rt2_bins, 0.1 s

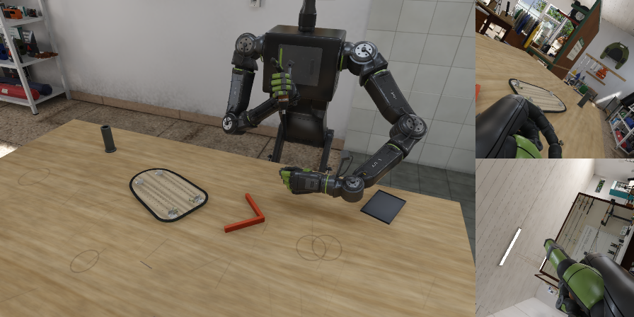R 377 45 406, 61 63 48, 62 -75 20, 0, tips 65 95 80, 22 32 66, 6 29 60, -11 26 58, -29 44 73. L 433 60 111, -61 -76 -22, -75 65 -15, 0, tips 18 -40 106, 19 -53 107, 7 -43 67, -10 -41 60, -21 -41 55. Base. Camera 1330 255 728, -78 -32 -54, -38 93 0

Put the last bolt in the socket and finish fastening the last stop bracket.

0 128 128 127 128 128 128 255 128 128 128 128 128 128 128 128 128 128 128 128 128 128 128 128 128 128 128 128 128 254 127 127 127 128 128 128 128 128 128 128 128 128 128 128 128 128 128 128
